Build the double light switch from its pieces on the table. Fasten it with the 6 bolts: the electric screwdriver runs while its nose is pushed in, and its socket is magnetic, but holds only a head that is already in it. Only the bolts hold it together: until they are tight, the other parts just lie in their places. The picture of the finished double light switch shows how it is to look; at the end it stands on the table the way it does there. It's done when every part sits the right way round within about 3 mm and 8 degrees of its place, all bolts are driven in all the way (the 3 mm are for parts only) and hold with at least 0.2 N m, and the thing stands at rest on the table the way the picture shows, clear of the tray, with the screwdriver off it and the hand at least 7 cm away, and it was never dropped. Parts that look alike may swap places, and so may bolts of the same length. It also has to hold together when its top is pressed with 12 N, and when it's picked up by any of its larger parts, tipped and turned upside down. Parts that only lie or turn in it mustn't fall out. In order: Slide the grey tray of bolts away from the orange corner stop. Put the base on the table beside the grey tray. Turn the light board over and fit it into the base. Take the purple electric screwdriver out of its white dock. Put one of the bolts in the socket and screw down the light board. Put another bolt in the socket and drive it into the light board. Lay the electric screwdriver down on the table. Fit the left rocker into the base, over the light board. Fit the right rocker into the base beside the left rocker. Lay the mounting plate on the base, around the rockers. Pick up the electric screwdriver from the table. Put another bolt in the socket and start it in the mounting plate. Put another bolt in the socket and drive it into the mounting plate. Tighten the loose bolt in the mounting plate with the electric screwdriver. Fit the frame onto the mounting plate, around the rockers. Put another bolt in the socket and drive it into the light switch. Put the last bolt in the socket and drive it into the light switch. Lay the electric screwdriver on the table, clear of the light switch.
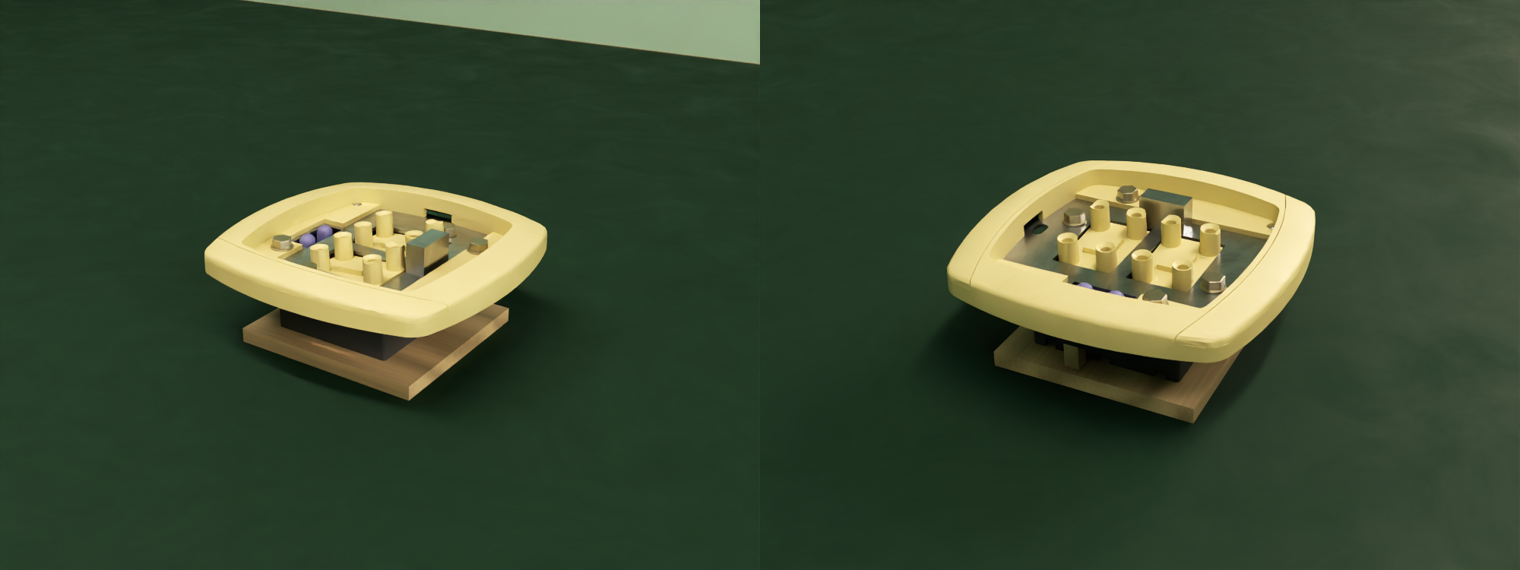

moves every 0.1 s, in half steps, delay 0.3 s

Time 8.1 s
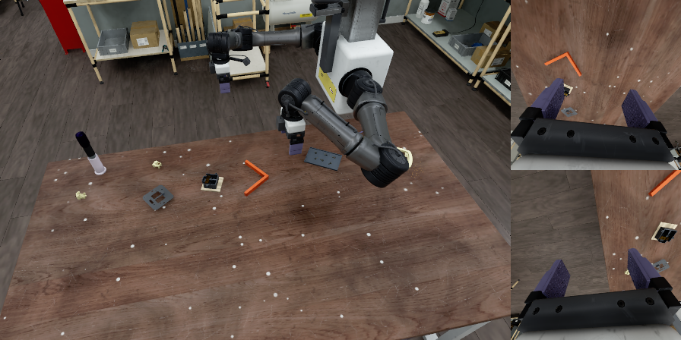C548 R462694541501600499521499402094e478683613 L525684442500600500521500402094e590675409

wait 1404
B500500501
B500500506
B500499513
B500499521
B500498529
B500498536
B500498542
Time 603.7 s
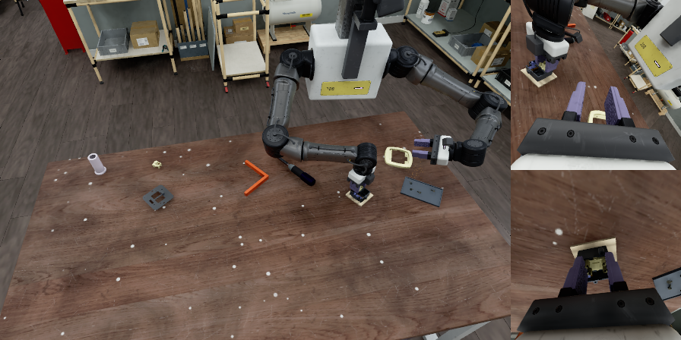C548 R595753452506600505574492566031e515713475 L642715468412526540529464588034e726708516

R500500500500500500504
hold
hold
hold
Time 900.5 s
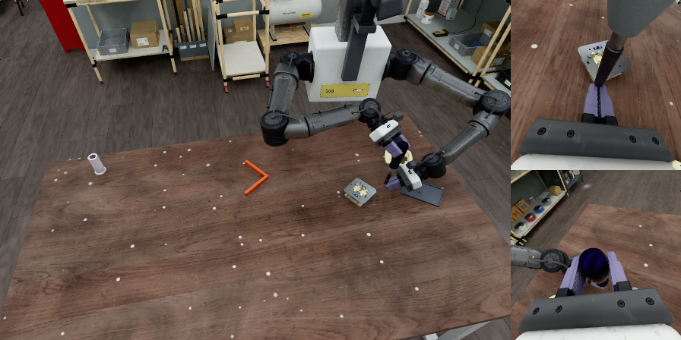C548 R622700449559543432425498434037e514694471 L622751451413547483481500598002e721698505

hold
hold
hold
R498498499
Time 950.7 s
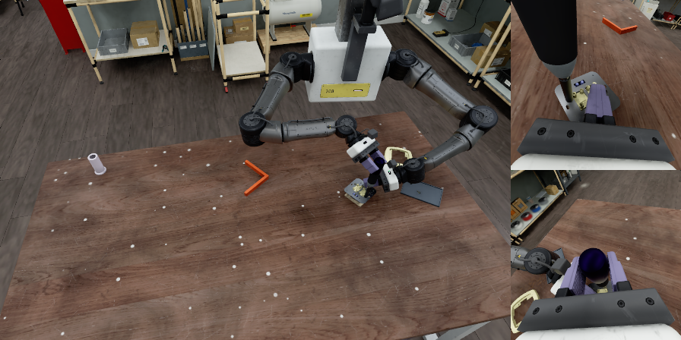C548 R603711440560542432425499434037e494701478 L601749453406533493493500600000e710710497

R500488500
R499484502
R499484502
R500486500
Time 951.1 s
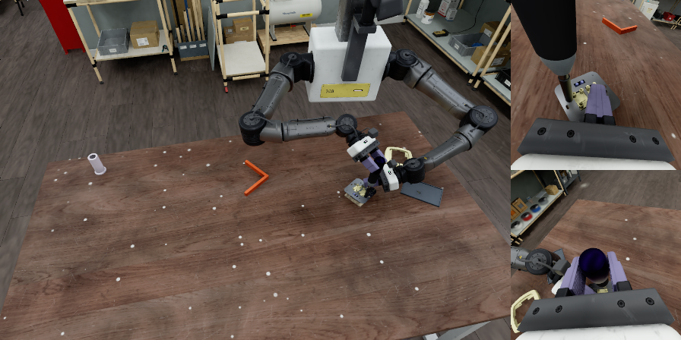C548 R603709440560543432425499434037e494699478 L601749453406533493493500600000e710710497

R500486500e502498501
R499484502
R499486502 L502504501
R500486500 L502500501
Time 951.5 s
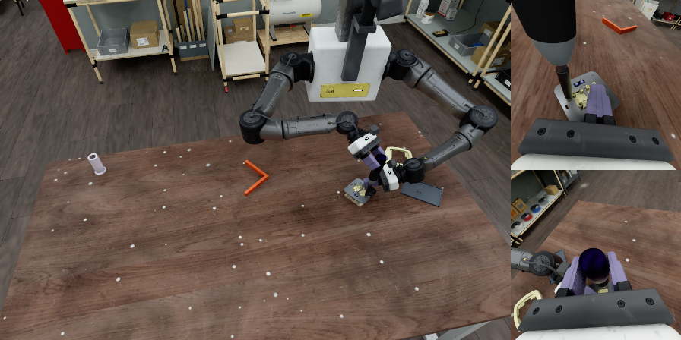C548 R603706440559543432425499434037e495697478 L601749453406533494493500600000e710709497

R500482500 L504488501
R500478500 L510472501
R500480500 L516464501
R500482500 L519464499
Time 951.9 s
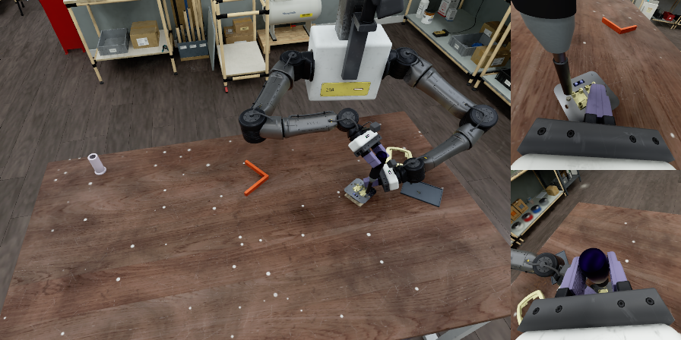C548 R603703441559543432425499434037e495696478 L601748453406534494493500600000e710708497

R500490500 L515476500
R500496500
hold
hold
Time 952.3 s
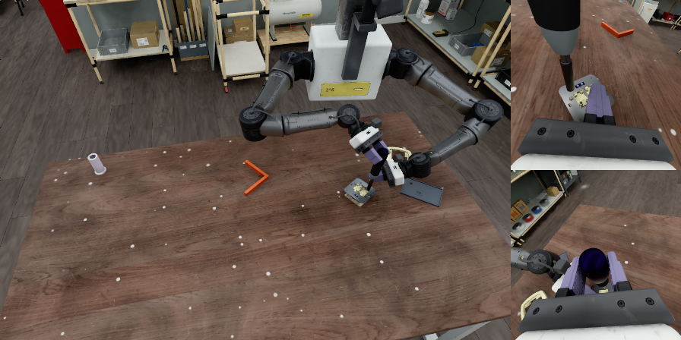C548 R603699441559543432425499434037e495693477 L605741453406534493493500600000e713703499

hold
hold
B498500502
B488498511
B475495523
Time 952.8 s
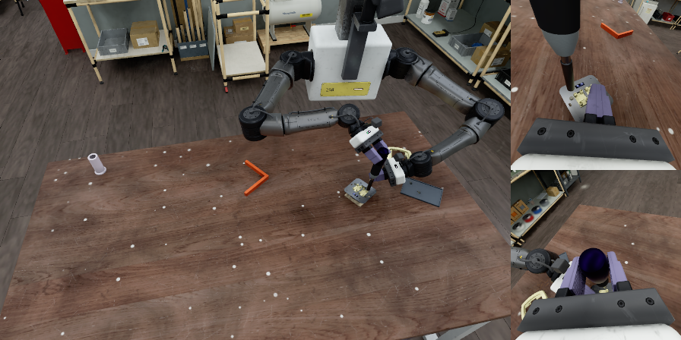C548 R603699441559543432425499434037e495693477 L605741454406534494493500600000e713703499

B466494530
B467495528
B479498517
hold
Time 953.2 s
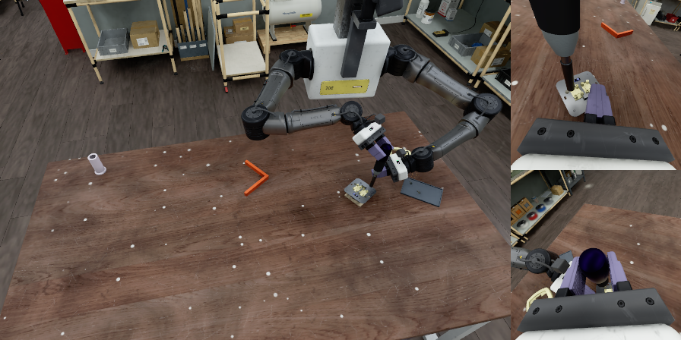C548 R609699450563543436429499430037e499693481 L610740463407534488488500599000e716703515

hold
L500494485500500500500
L499500502
hold
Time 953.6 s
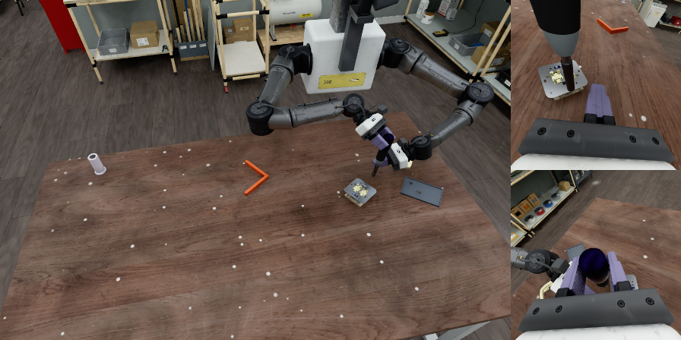C548 R612699456565543437431499428037e501693484 L613741469407534485484500599000e717703524

L501502504
hold
hold
hold
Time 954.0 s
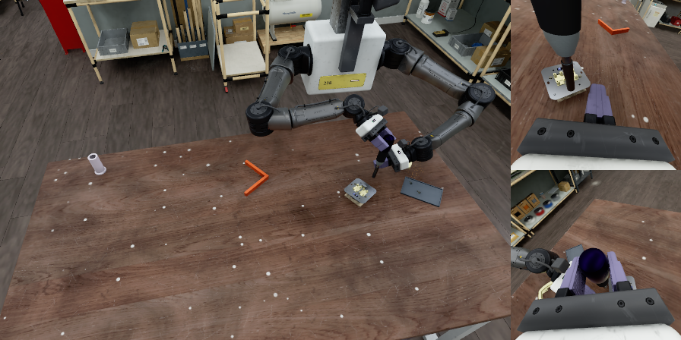C548 R612699457565543437431499428037e501693483 L613741470407534486484499599000e717703524

hold
hold
hold
hold
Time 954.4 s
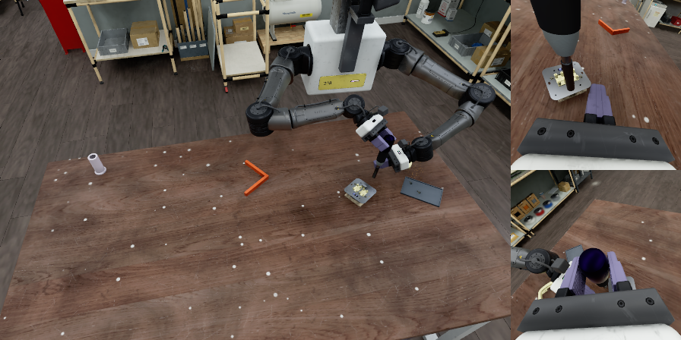C548 R612699456565543437431499428037e501693483 L612741470407534486484500599000e717703524

hold
hold
hold
hold
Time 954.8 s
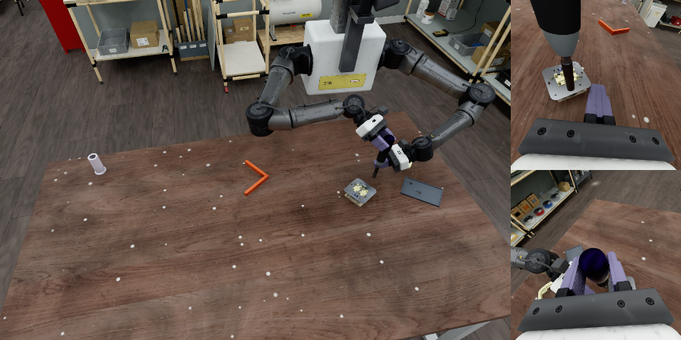C548 R612699456565543437431499428037e501693483 L612741469407534485484500599000e717703524

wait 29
L500500500500500500525
L502500499503496503500
L503500497509492505500
L508500494518484511500
L511498491526474518500
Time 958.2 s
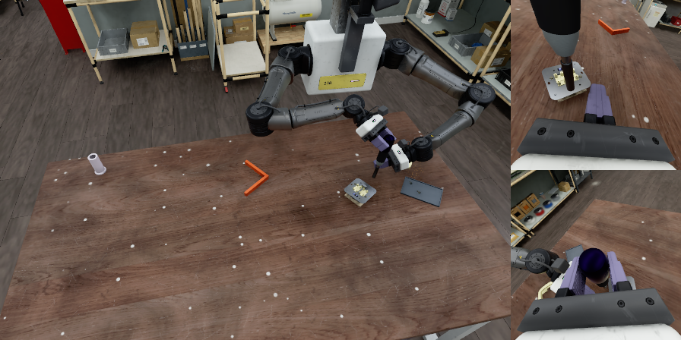C548 R612699456565543437431499428037e501693483 L613741469407533485483498599000e717703524

L515498490533466522500
L518500489539462524500
L520500487542462527500
L520500487544462529500
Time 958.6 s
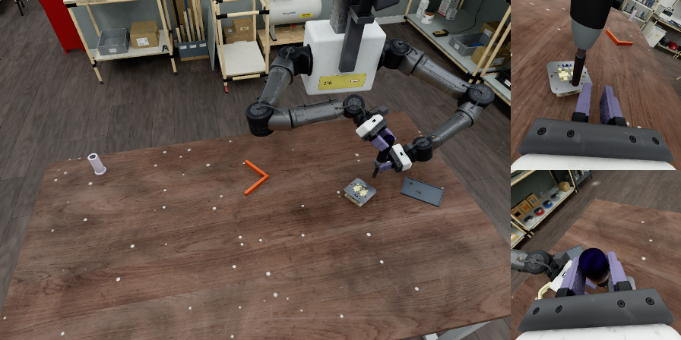C548 R612699456565543438431499427037e501693483 L614740468407526473467478592025e719707528

L522500490544462527500
L524502490542462527500
L524502490542462527500
L525502493544462527500
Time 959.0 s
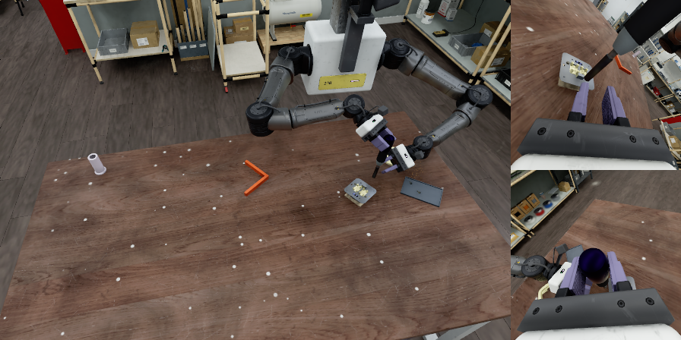C548 R612699456565543438431499427037e501693483 L619740465413520455452442566025e722711533

L524500495544462529500
L526502495544462529500
L526506497544464527500
L527506500542464527500
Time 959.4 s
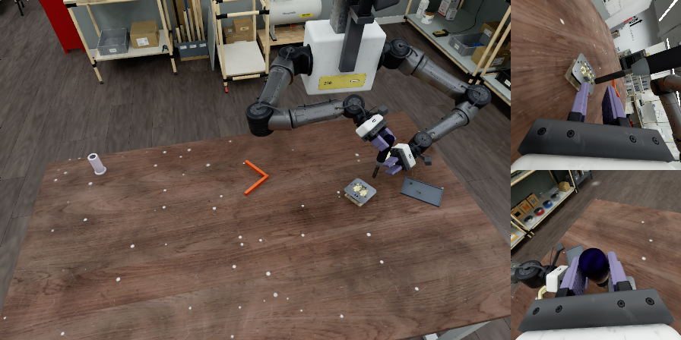C548 R612699456565543437431499428037e501693483 L624739463425520437454416528025e724715539

L527506502542462527500
L528506504544462527500
L529506506544462527500
L530506511543460525500
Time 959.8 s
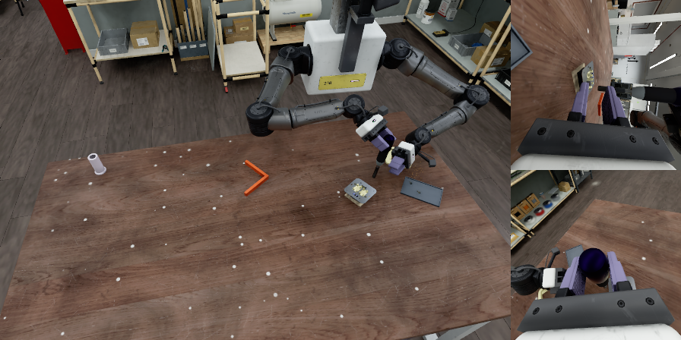C548 R612699456565543437431499427037e501693483 L630740463439529426471405487025e725718542

L530506513543460523500
L531506515543462525500
L530506517543460525500
L532508520544458521500
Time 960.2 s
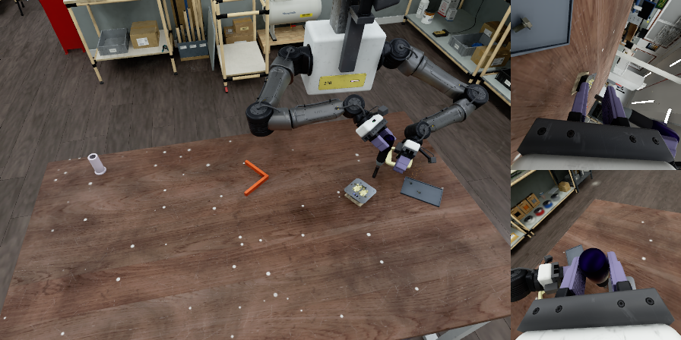C548 R612699456565543437431499428037e501693483 L636741464455544422499413451025e726718545

L531508524544458519500
L530508527544458519500
L530506532543458517500
L532506534544458515500
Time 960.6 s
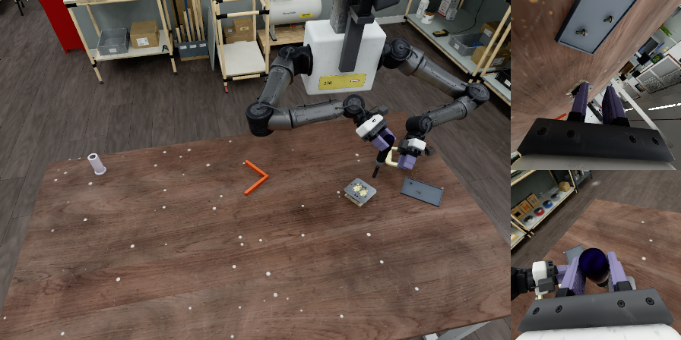C548 R612699456565543437431499428037e501693483 L644743468470562428531435431025e727717546

L531508536544456513500
L531506538545456511500
L529506542545456509500
L529506544544454507500
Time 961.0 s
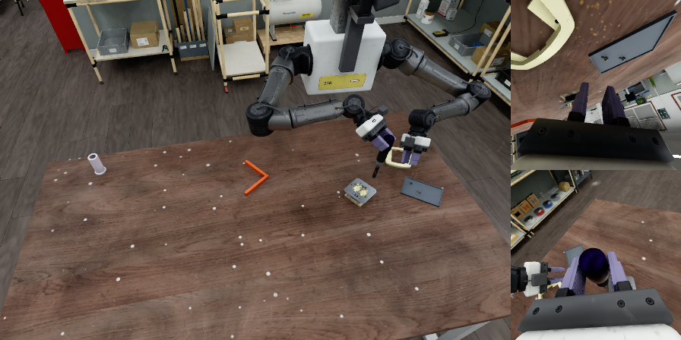C548 R612699456565543437431499428037e501693483 L651745476482581444561465429025e728715546

L530508548545454503500
L529506550546456499500
L526504547543460496500
L523504542538466497500
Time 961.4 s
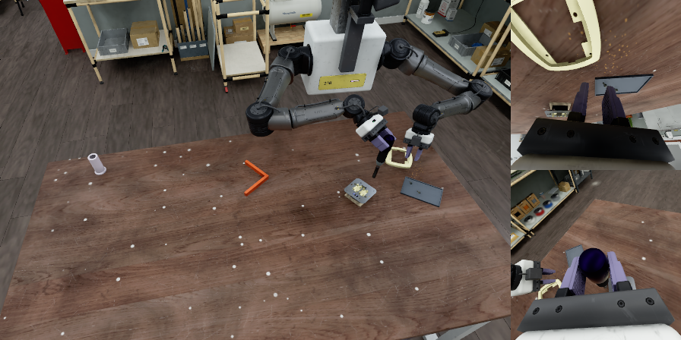C548 R612699456565543437431499428037e501693483 L659747487494596474587492450025e729713546

L516502532528476498500
L509502519518484497500
L504502507509492498500
hold
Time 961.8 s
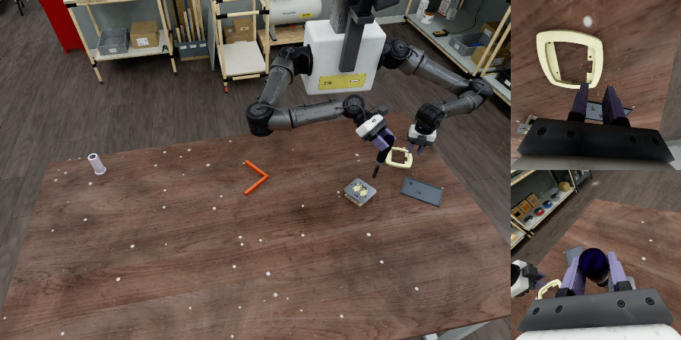C548 R612699456565543437431499428037e501693483 L663748495499600496595500469025e729712545

L500500500
hold
hold
hold
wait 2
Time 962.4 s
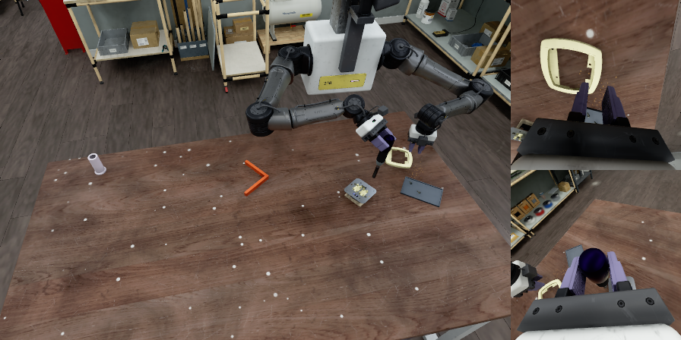C548 R612699456565543437431499428037e501693483 L664748496500600500596500472025e729712545

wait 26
L500510500
L502522499
L502538499500498500500
L502550501
L502550501
L502538501
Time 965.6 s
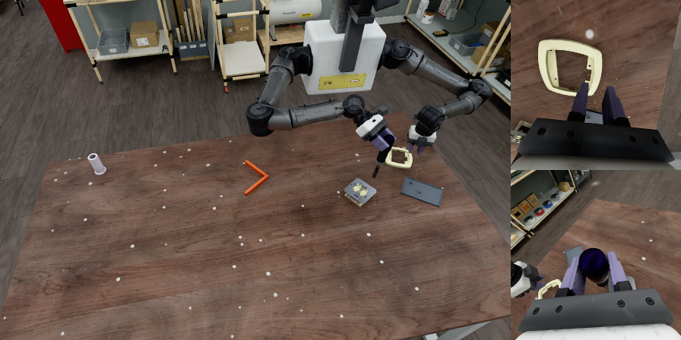C548 R612699456565543437431499428037e501693483 L664751496500600500596500473025e728714546

L500524500502500501500e500502500
L500516500
hold
L500502500
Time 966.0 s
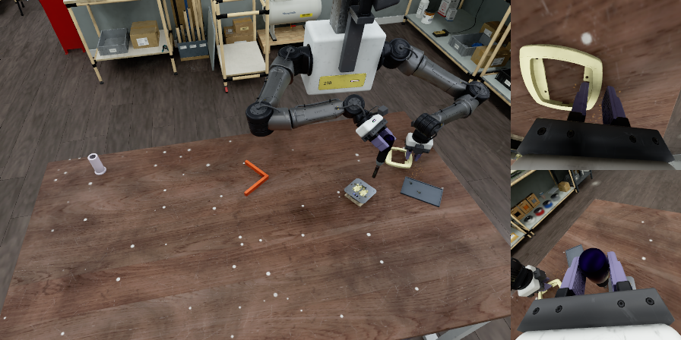C548 R612699456565543437431499428037e501693483 L664762497500600501596501473025e728717547

L500500500498500499475
hold
hold
hold
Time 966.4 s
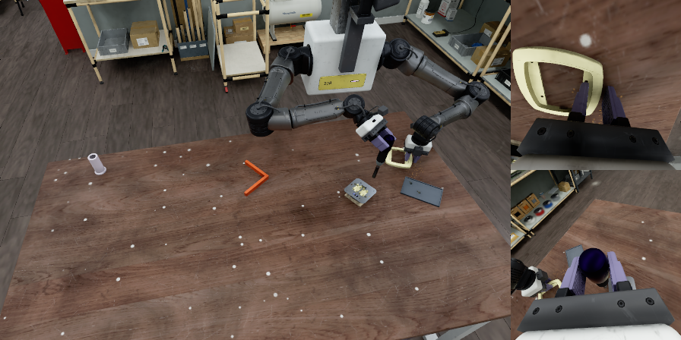C548 R612699456565543437431499428037e501693483 L664763497500600501596501473025e728717548

hold
hold
hold
hold
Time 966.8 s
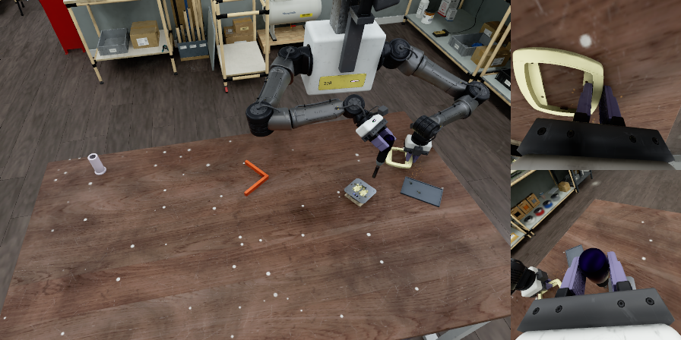C548 R612699456565543437431499428037e501693483 L664763497500600500596500473015e728717548

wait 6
L501492498
L501482498
L501462498
L500442500
L500438500
L501448498
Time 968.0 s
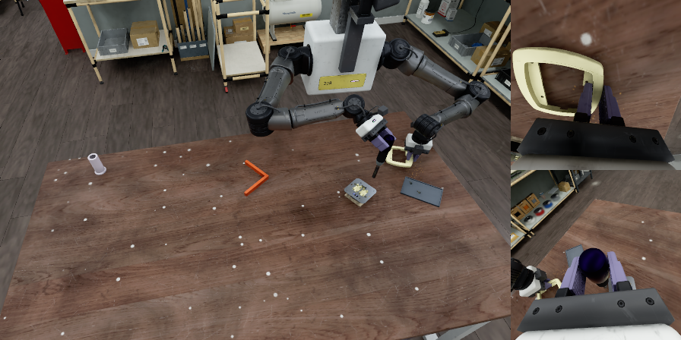C548 R612699456565543437431499428037e501693483 L664758496500600500596500473015e729716547

L500468500
L498486499
hold
hold
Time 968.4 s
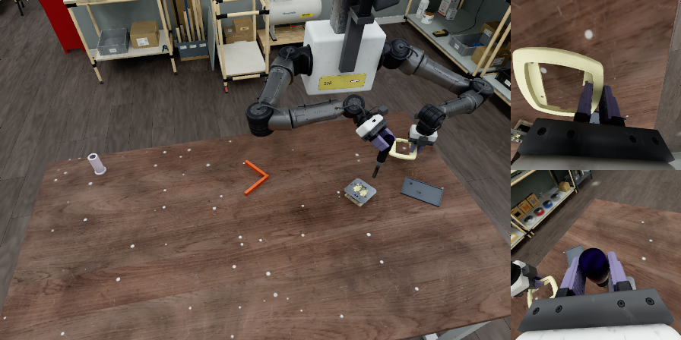C548 R612699456565543437431499428037e501693483 L664747496500600500596500473015e729712545

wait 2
B501500499
B510501492
B524502480
L501498490500500500500 B535503470
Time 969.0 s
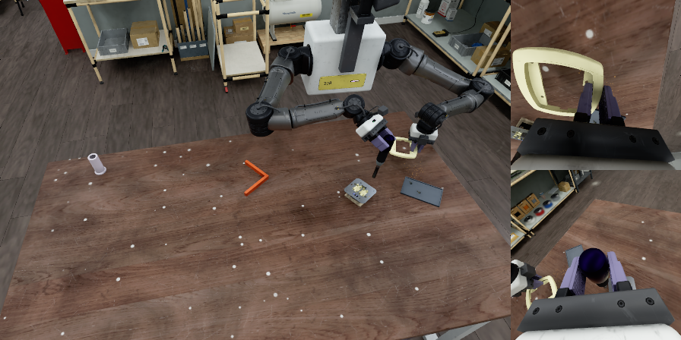C548 R612699456565543437431499428037e501693483 L664747496500600500596500473015e729711545

B535504470
B524503480
hold
hold
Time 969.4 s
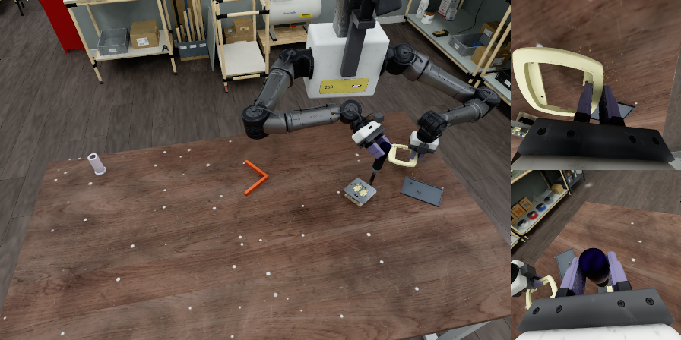C548 R604699441560543433426499433037e496693478 L659747477500600500594500466015e728712522

hold
hold
hold
hold
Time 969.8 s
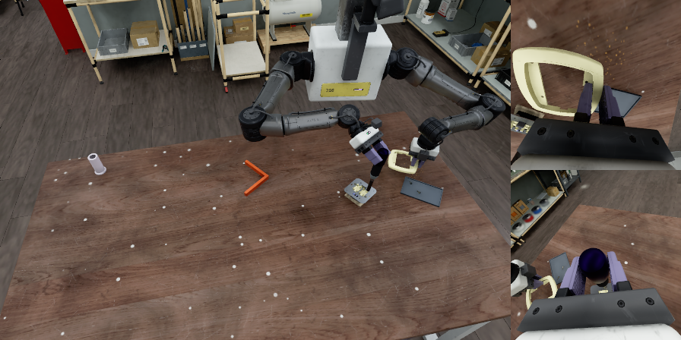C548 R603700441559543432425499434037e495693477 L659748477500600501594500465015e727712518

hold
hold
hold
hold
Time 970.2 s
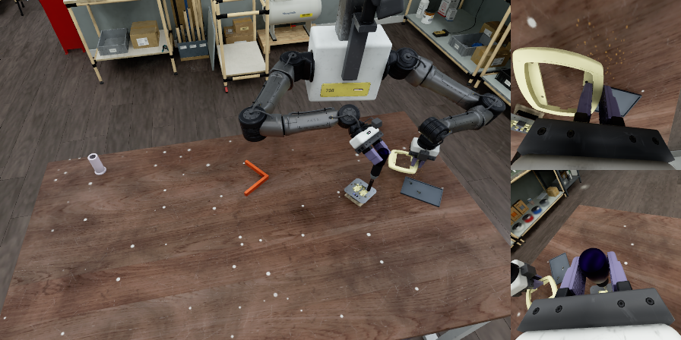C548 R603699440559543432425499434037e495693477 L659747476500600501594500465015e727712518

hold
hold
hold
hold
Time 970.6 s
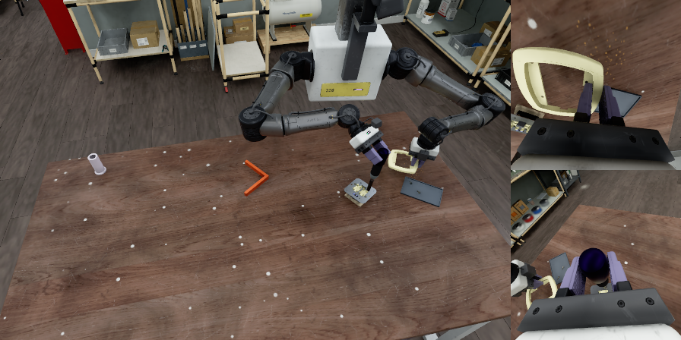C548 R603699440559543432425499434037e495693477 L659747475500600501594500465015e727712518

hold
hold
hold
hold
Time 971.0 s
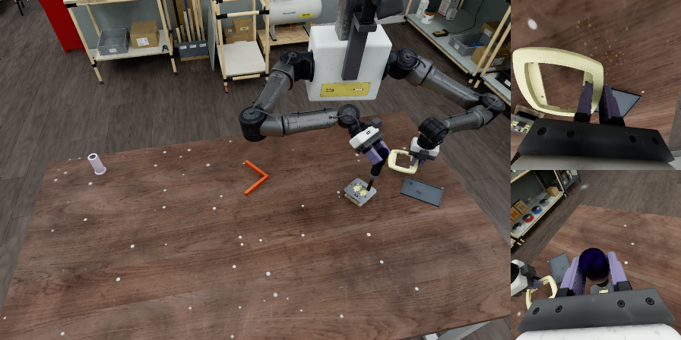C548 R603699440559543432425499434037e495693477 L659747476500600501594500465015e727712518

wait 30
R498498499 L499500498500502500500
R490498499 L492498493500508500500
R479498500 L479496488500518500500
R463498500500502500500 L460496480500532500500
R448498499 L444496471500544500500
R435496500500502500500 L432494461500554500500
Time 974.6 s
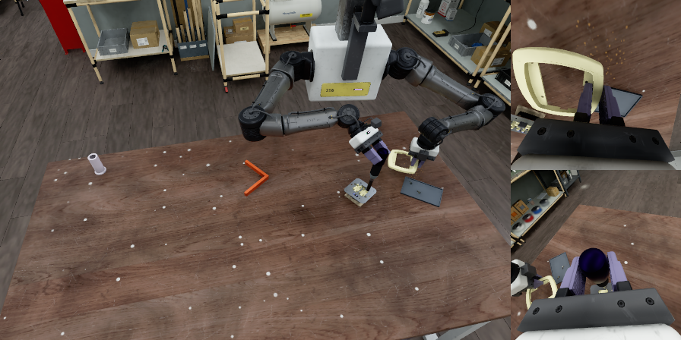C548 R602699440559543432425499434037e493693478 L658747475500600501592500461015e726712516

R429494500500504500500 L427494458499560502500
R427496500498504499500 L426494460499562502500
R429498500498504499500 L426494460500562500500
R429498500500504500500 L426492460498562499500
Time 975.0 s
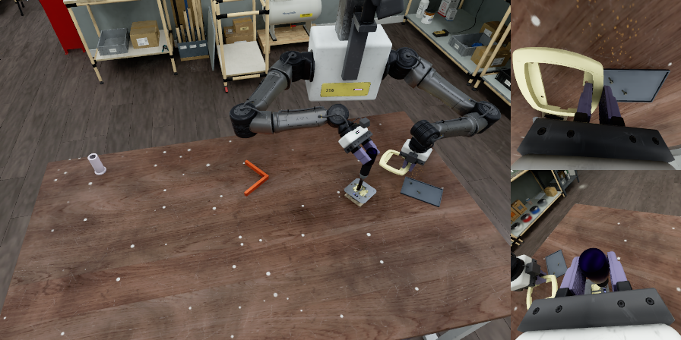C548 R590699440558543431424499435037e481692484 L644746468500600501572500431015e714714503

R428496498 L426492460498564501500
R428496498500502500500 L426492460499564502500
R427496500500504500500 L426494460500562500500
R427496500500504500500 L426492460500562500500
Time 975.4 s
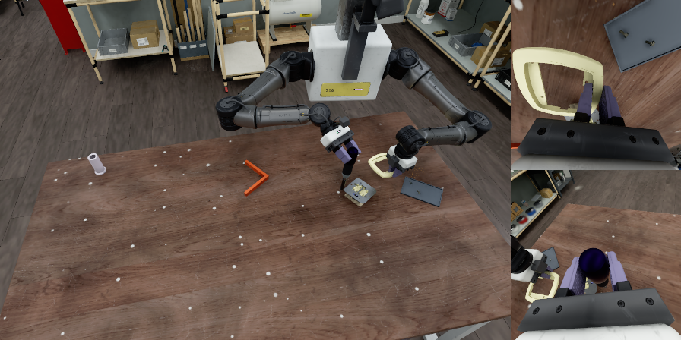C548 R574698441556543429422499437037e468692494 L627745459501600500533500405015e700714491

R429498500500504500500 L426492462499562502500
R435498500 L426490460498562501500
R448496501500502500500 L429490458498562501500
R465496500 L431492459499560502500
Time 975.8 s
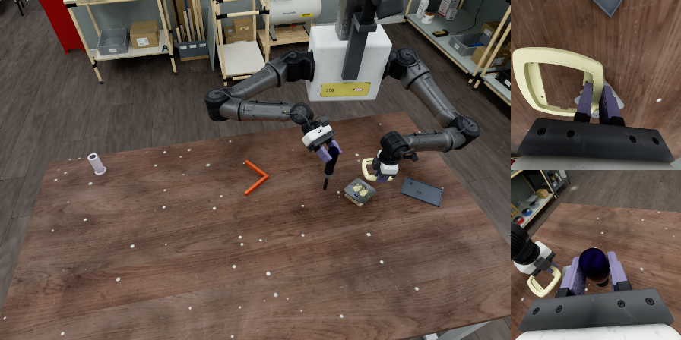C548 R558698440554543428420499439037e458690506 L610743450500600501485501401015e684711482

R480498498 L435498464500556500500
R490498497498502499500 L450504473498544499500
L466508482498530501500
R501498502500500500500 L482510489499516502500
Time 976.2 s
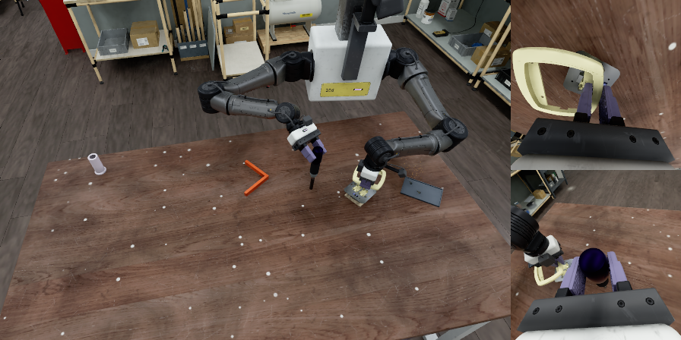C548 R548698441553543427420499440037e453689513 L594741442500600501443501418015e668707476

L495508494
L498504499
hold
L500500500
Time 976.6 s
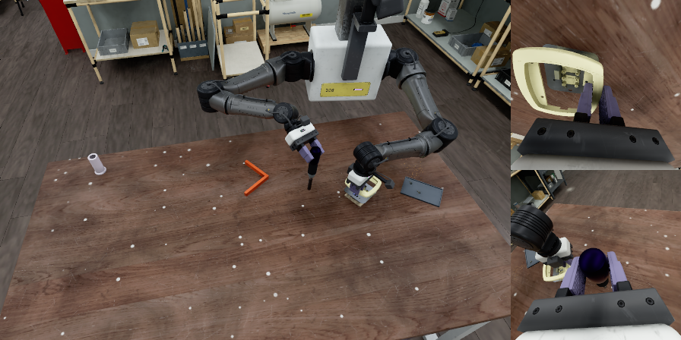C548 R548698441553543427419499441037e453689514 L588743439500600500428500431015e663707475

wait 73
L501502498
L500510500
L500518500
L500524500501502498500e500504500
